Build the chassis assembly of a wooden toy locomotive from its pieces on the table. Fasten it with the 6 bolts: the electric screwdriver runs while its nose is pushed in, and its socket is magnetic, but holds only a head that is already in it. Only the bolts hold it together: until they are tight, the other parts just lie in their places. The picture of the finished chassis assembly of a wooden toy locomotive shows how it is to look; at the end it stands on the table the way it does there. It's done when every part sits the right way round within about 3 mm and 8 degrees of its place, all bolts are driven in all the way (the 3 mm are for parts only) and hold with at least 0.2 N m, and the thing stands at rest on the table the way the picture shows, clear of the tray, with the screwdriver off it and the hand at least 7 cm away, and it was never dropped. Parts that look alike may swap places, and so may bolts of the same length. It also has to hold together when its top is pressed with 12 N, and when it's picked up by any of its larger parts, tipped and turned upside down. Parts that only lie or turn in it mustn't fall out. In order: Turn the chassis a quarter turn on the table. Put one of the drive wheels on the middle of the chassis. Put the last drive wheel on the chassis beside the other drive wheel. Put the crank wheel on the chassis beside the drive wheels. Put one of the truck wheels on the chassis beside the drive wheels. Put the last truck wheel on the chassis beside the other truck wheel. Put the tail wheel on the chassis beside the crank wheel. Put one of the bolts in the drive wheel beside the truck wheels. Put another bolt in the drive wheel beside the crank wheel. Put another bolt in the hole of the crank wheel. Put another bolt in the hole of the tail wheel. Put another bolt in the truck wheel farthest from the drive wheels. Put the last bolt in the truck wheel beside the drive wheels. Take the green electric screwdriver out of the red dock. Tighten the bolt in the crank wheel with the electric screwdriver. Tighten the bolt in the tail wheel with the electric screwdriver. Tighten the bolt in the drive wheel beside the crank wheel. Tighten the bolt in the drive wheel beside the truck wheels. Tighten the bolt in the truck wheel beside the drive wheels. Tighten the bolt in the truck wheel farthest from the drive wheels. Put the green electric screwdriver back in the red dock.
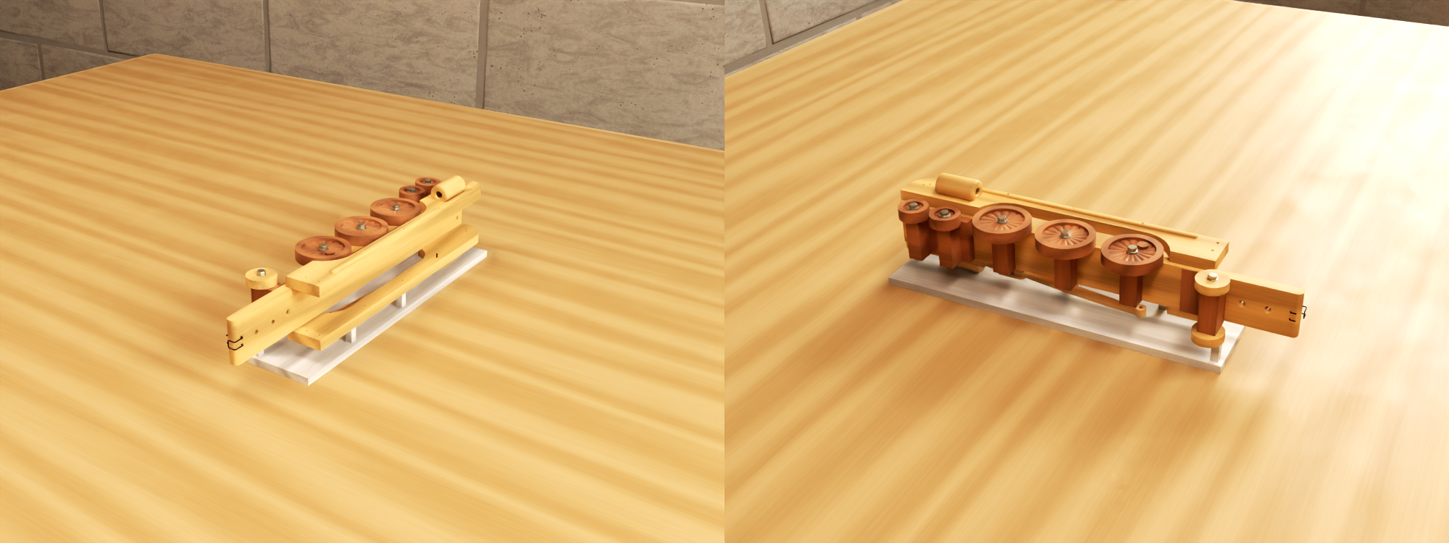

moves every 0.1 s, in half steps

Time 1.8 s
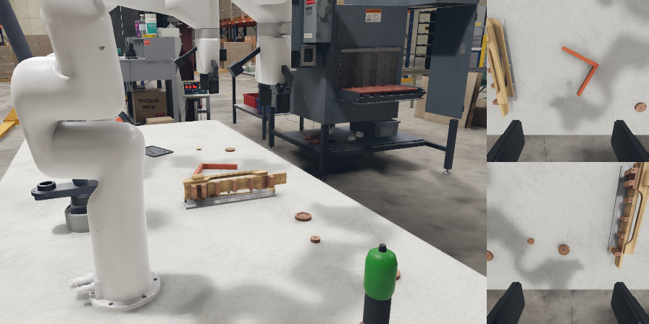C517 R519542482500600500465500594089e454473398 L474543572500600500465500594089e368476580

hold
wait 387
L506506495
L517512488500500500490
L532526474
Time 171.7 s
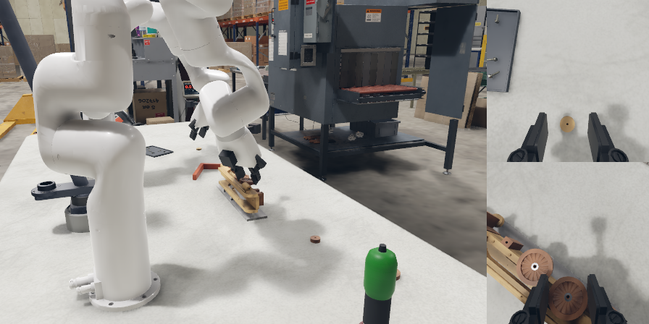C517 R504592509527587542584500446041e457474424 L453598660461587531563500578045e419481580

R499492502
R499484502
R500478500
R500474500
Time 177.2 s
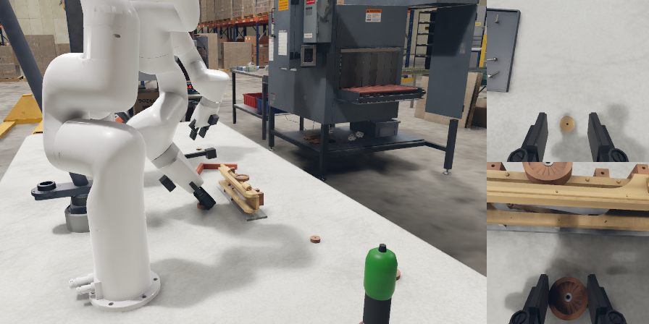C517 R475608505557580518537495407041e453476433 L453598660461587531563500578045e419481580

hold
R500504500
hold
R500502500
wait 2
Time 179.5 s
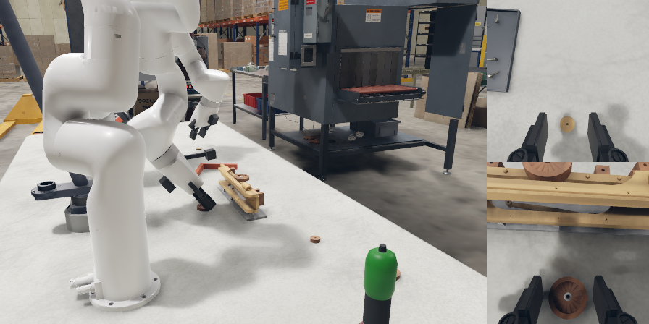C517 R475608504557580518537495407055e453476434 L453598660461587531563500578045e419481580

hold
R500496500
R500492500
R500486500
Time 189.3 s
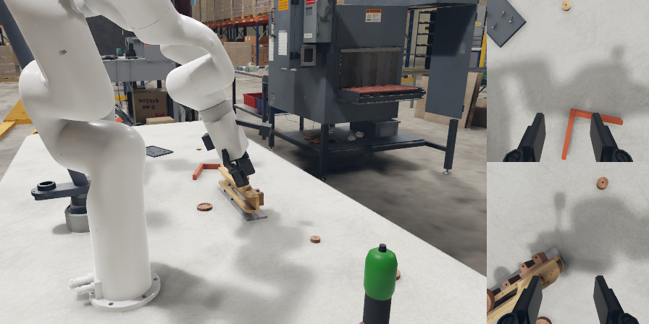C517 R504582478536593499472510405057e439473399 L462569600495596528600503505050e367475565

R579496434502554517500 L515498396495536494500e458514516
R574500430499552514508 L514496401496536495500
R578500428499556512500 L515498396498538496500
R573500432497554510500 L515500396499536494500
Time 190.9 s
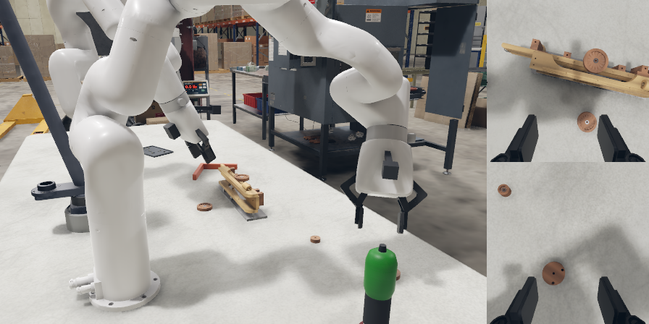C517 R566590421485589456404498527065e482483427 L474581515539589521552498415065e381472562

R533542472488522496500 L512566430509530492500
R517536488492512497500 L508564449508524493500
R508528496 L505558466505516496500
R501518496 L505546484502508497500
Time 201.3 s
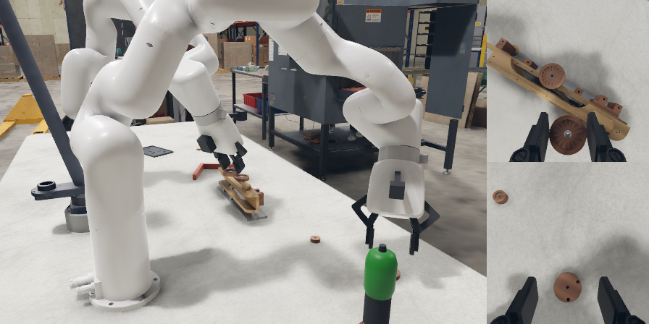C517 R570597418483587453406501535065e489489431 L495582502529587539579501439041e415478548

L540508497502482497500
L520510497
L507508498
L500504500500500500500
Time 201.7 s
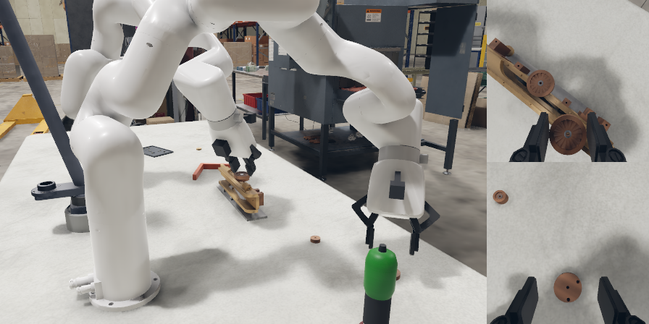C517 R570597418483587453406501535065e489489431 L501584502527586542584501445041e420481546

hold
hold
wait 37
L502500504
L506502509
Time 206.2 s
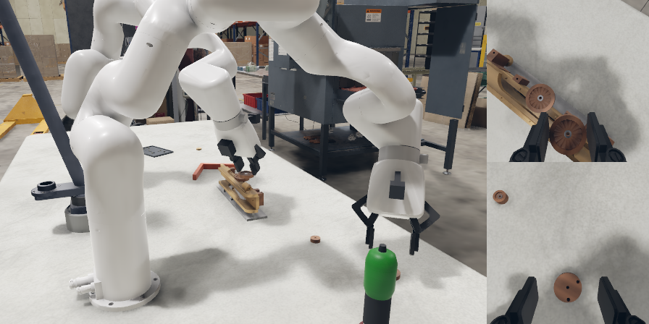C517 R570597418483587453406501535065e489489431 L504585507527587543584501446041e421481547

L510518517
L504524511
L502524504
L502520501
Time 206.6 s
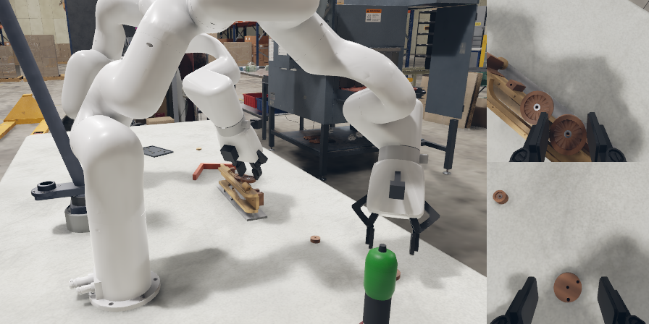C517 R570597418483587453406501535065e489489431 L505590509527587542584501446041e422482547

L500514500
L498506499
L500502497
hold
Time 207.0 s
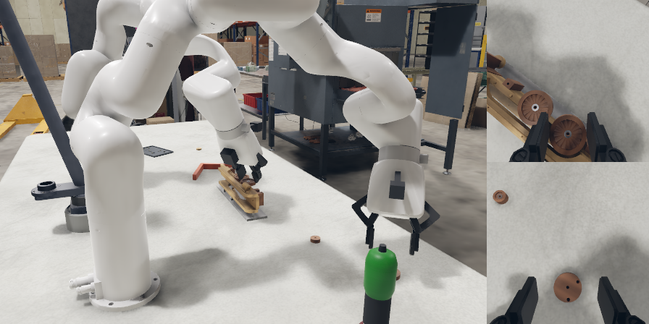C517 R570597418483587453406501535065e489489431 L505591509527587542584501446041e423483547

hold
hold
Le492498491
hold
hold
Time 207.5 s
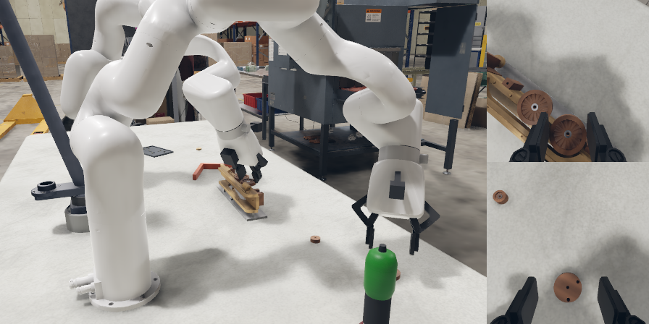C517 R570597418483587453406501535065e489489431 L505591509527587542584501446041e422483545

hold
hold
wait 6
L500502500
L500504500
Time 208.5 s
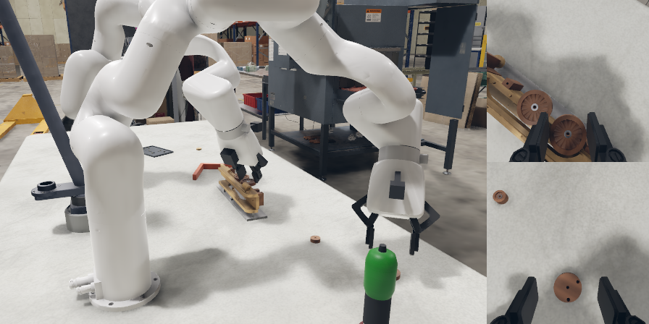C517 R570597418483587453406501535065e489489431 L505591509527587542584501446041e422483545

hold
L500502500
L500502500
L500504500
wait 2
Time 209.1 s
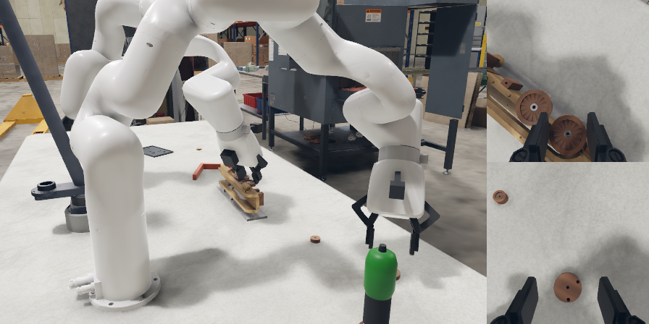C517 R570597418483587453406501535065e489489431 L505592509527587542584501446042e423483545

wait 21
L500500500500498500514
L500500500500498500504
hold
hold
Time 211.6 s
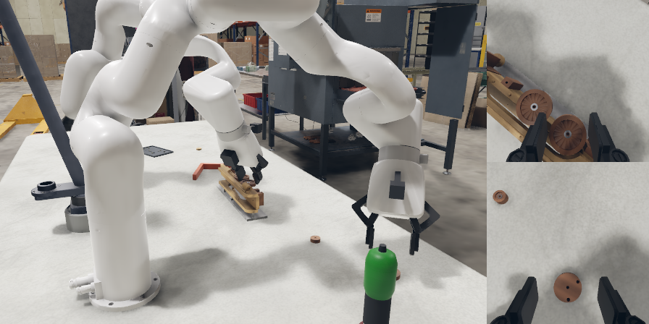C517 R570597418483587453406501535065e489489431 L505592509526587543584501446046e423483545

hold
L500498500
L500494500
L500486500
L500482500
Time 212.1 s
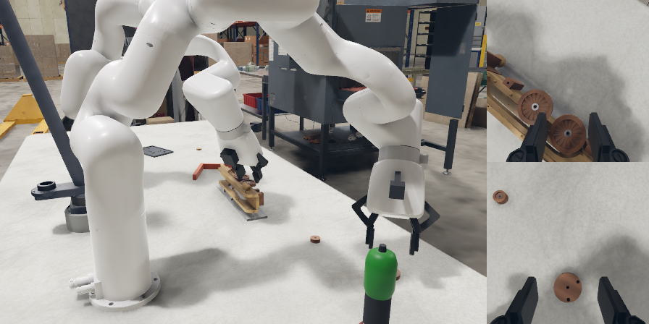C517 R570597418483587453406501535065e489489431 L505591509526587543584501446046e422483545

L502478501
L500480500
L500482500
L500488500
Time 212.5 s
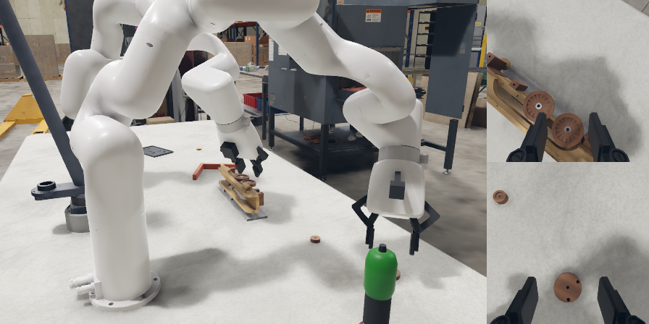C517 R570597418483587453406501535065e489489431 L505587509526587543584501446046e421481546

hold
hold
hold
hold
Le493498492
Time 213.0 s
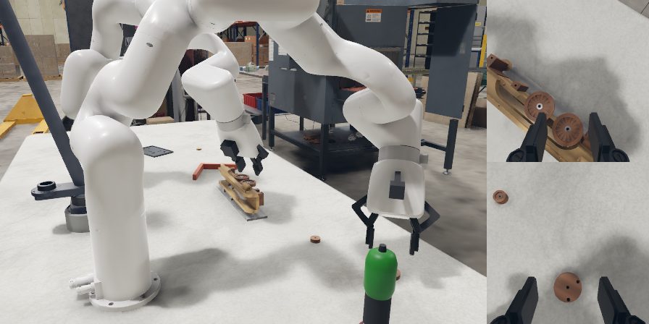C517 R570597418483587453406501535065e489489431 L505586509526587543584501446046e420481546

hold
hold
hold
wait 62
R500504500
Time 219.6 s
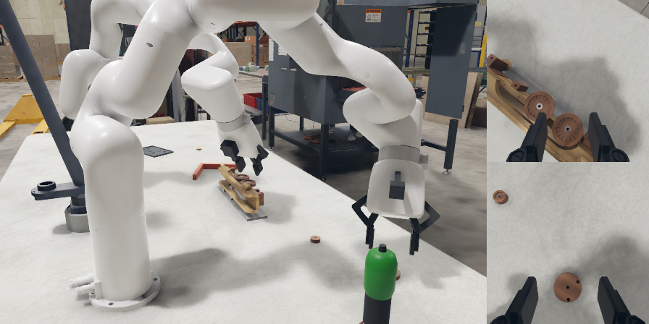C517 R570597418483587453406501535065e489489431 L505586509526587543584501446046e419481545

R500510500500502500492
R498522499
R500528500500504500487
R498534499
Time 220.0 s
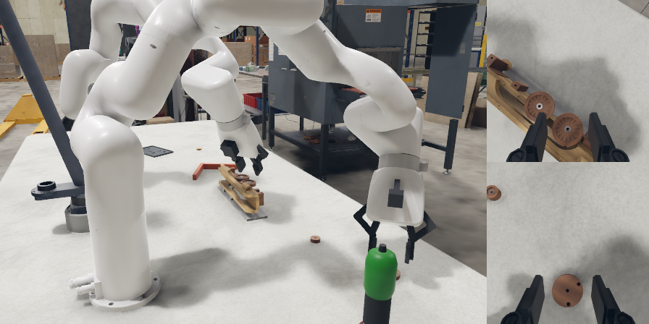C517 R569602418482587453407500537051e491491432 L505586509526587543584501446046e420481545

R500532500500502500500
R500526500
R500518500502502501500
R503512500
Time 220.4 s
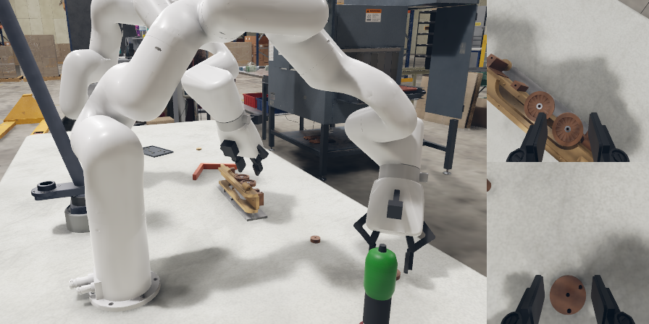C517 R570607418481587454407500538052e494494433 L505586509526587543584501446046e420481545

R498508499500500500500
R500502503
hold
hold
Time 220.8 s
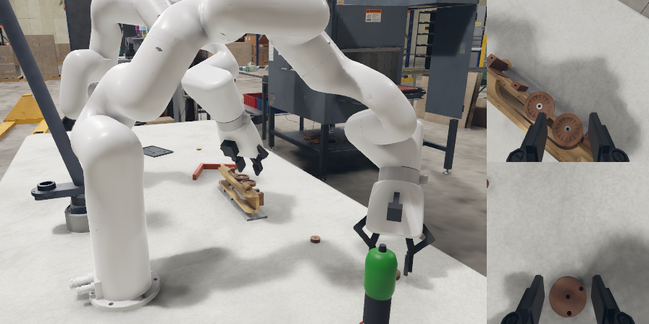C517 R570608418481587454407500538052e494494433 L505586509526587543584501446046e420481545

hold
Re495504516
hold
hold
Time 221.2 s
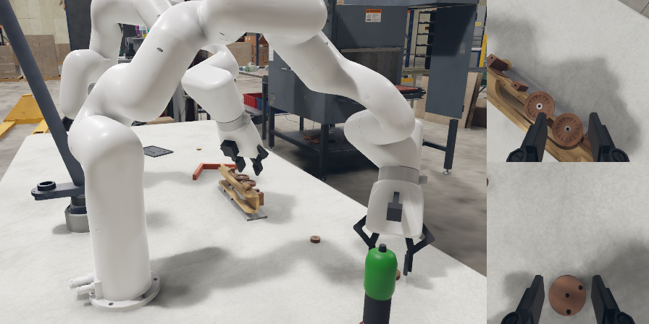C517 R570608418481587454407500537052e493494435 L505586509526587543584501446046e420481545

hold
hold
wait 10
R500500500500500500486
hold
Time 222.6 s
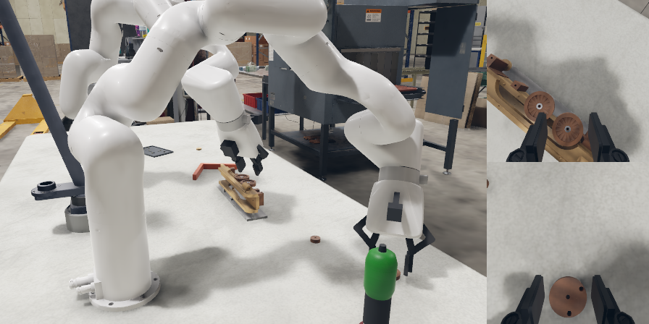C517 R570608418481587454407500538052e493495435 L505586509526587543584501446046e420481545

hold
hold
hold
hold
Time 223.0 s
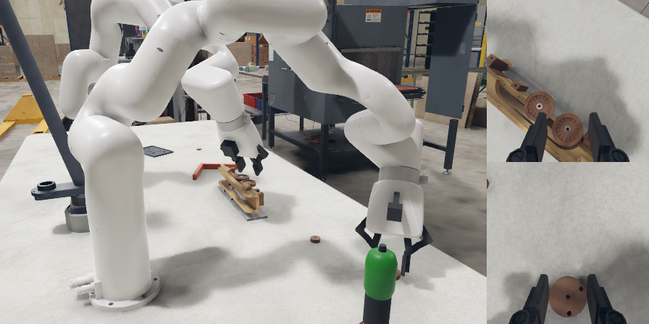C517 R570608418481587454407500538041e493494435 L505586509526587543584501446046e420481545

hold
R500500500500500500495
hold
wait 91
L500498500500502500500
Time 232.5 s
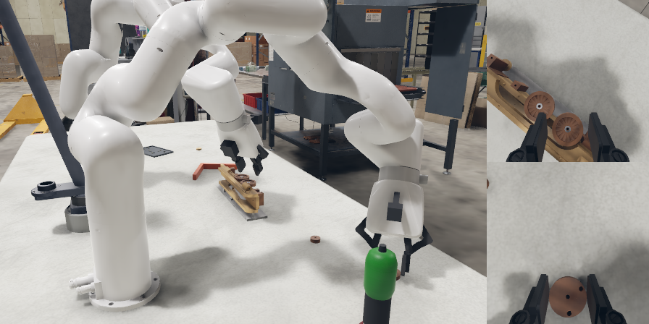C517 R570608418481587454407500538041e493494435 L505586509526587543584501446046e420481545

R500494500 L500496500499508504500
R500486500 L500490500497514510500
R499474504503500500500 L499482502496526519500
R494468511506502502500 L500474503493538527500
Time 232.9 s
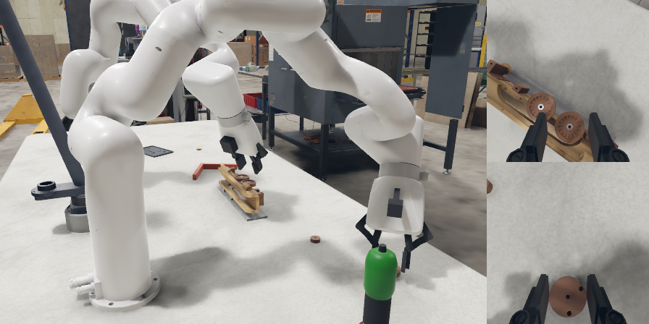C517 R569605418481587454407500537041e492493434 L505584509524589539578506438046e418480547

R484460525516502502500 L500468503489550532500
R470456540528502503500 L501464506488558533500
R457456558542504504500 L498462506483562532500
R446462569551506505500 L496464505483560530505
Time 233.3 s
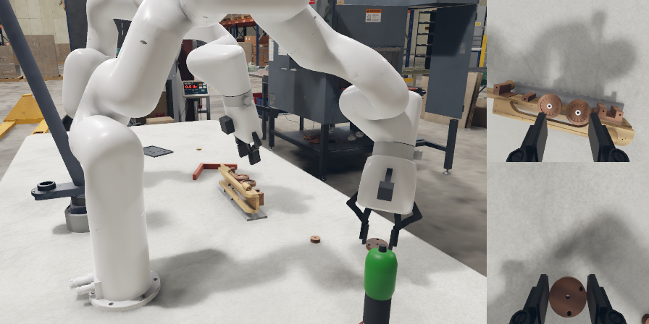C517 R564596426479594471408491538041e485486428 L505577510515596523545514412046e414477553

R439460579555506506500 L496466509481562528500
R440454585558508506500 L494464511479564525500
R437454585560508507500 L498466519476564522500
R436456582557506507500 L497470520476564519500
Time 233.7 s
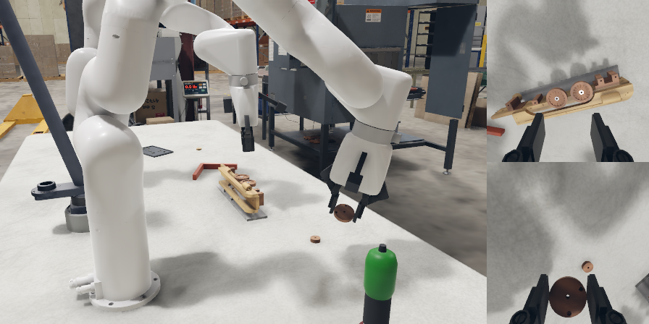C517 R553589441476597505410476536041e474478420 L504570512506600507505507400051e411476557

R438454584558506506500 L496472522475562517500
R436454582560506507500 L496468519473562513500
R439456579560506507500 L496468519470564510500
R439456582558506509500 L495466516468564509504
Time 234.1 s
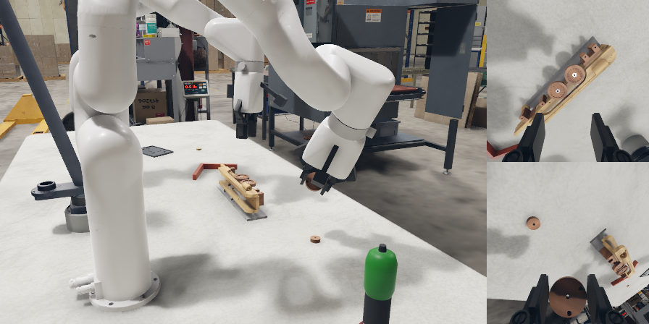C517 R538578461473583549413458524041e464474414 L503563517493599486454485412051e410475559

R441456583557506507500 L495464514468562506500
R442454579557508507500 L496464512466560502500
R441452576560508507500 L498464513464560498500
R440452575560506507500 L496466515461560499500
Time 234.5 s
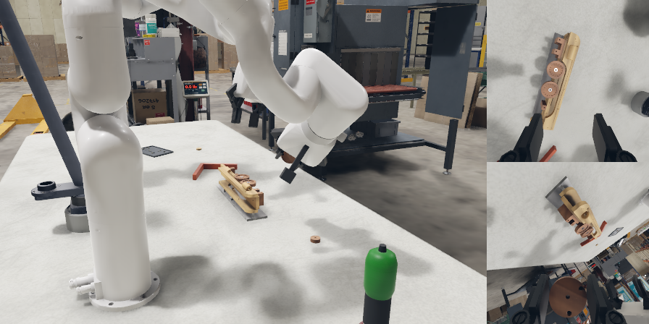C517 R526568477473556578416447508041e457473411 L502556519482593469422467447055e411475562

R441452576560506507500 L496464512459558495500
R442452579558506509500 L498464513459556492500
R443452577558506509500 L496464512457554488500
R443454577558506509500 L495466514455552487508
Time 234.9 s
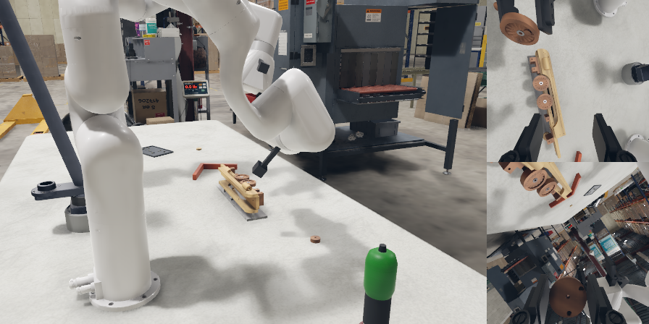C517 R514558494474518595418443489041e457472412 L501548522471583453407464494055e415477566

R440454580558506509500 L495464516454550485500
R442456579556506509500 L495464514453548483500
R447458568551506508500 L496462515451546479500
R457466555544506508500 L498462516449544477500
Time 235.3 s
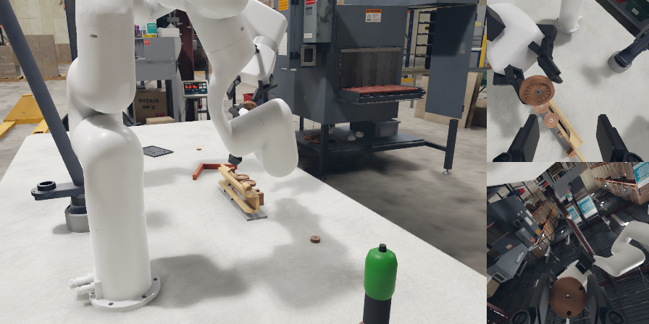C517 R502548510477480595421447470041e463474419 L500540525463569438408483536063e420479570

R470476537531504505500 L498464513449542477500
R475486527522502504500 L499462514447540473500
L498462513446536472500
R496500505 L498464513447532471500
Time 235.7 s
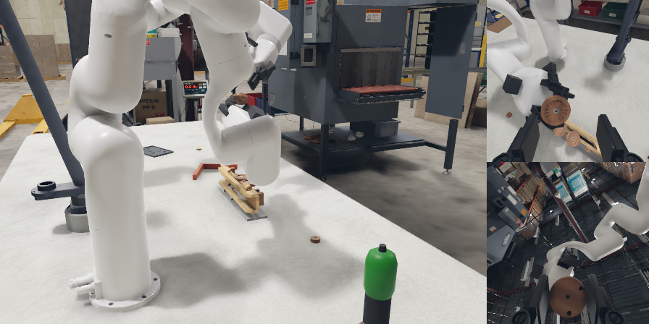C517 R497545515480464591421451463041e468476424 L500532528455552427423518561063e425483576

L498472509452526474500
L498482503461520479500
L498498496474512485500
L497506490484508491500
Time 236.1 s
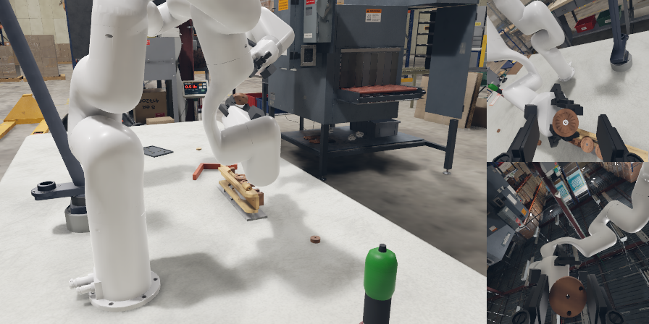C517 R497545515480464591421451463041e468476424 L499528528452539422438548562063e427485580

L498510489
L499508492
L498502493
hold
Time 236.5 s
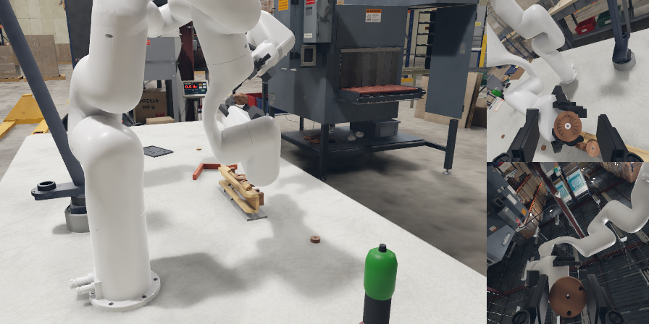C517 R497545515480464591421451463041e468476424 L499529527451537421440551562063e428486580

hold
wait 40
L500502500
L500504497
L499508492499500502494
